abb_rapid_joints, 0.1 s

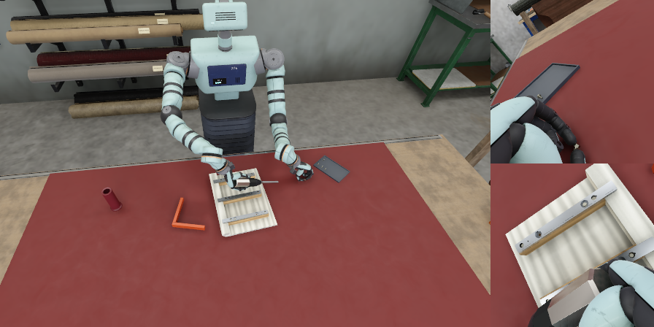R joints 84 27 -59 51 114 -75 123, 660 23 100, -13 91 -40, 39 -32 -86, 24, tips 10 20 104, 18 60 105, 3 55 104. L joints 50 7 3 72 15 -134 155, 609 306 -2, 26 7 -96, 23 -97 -1, 2, tips 15 -29 90, 15 -50 92, 5 -37 62. Torso joints 178. Base. Camera 1329 -89 981, -66 10 -75, 14 99 1
T_ROB_R: MoveAbsJ [83.9,26.8,-58.6,51.3,114.2,-74.8,122.9], vmax, fine, tool0;
T_ROB_R: g_MoveTo 24.5;
T_ROB_R: Set_thumb [10.5,20.3,104.0];
T_ROB_R: Set_index [17.6,59.6,105.2];
T_ROB_R: Set_middle [2.9,55.1,104.3];
T_ROB_L: MoveAbsJ [49.6,7.2,3.1,72.4,14.8,-133.6,154.6], vmax, fine, tool0;
T_ROB_L: g_MoveTo 2.1;
T_ROB_L: Set_thumb [14.7,-28.7,90.2];
T_ROB_L: Set_index [15.1,-50.2,91.5];
T_ROB_L: Set_middle [5.4,-36.6,62.3];
Set_torso [178.0];
Set_base [0.0,0.0,0.0];

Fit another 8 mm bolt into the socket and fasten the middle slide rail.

T_ROB_R: MoveAbsJ [83.9,26.8,-58.5,51.3,114.2,-74.8,122.9], vmax, fine, tool0;
T_ROB_R: g_MoveTo 9.9;
T_ROB_R: Set_thumb [12.7,39.3,98.7];
T_ROB_R: Set_index [16.4,42.3,99.3];
T_ROB_R: Set_middle [3.4,47.4,101.4];
T_ROB_L: MoveAbsJ [49.3,7.3,2.8,72.3,14.8,-132.9,154.6], vmax, fine, tool0;
T_ROB_L: g_MoveTo 1.9;
T_ROB_L: Set_thumb [14.6,-28.5,90.4];
T_ROB_L: Set_index [15.0,-50.3,91.6];
T_ROB_L: Set_middle [5.4,-36.7,62.5];
Set_base [0.0,-0.1,0.0];
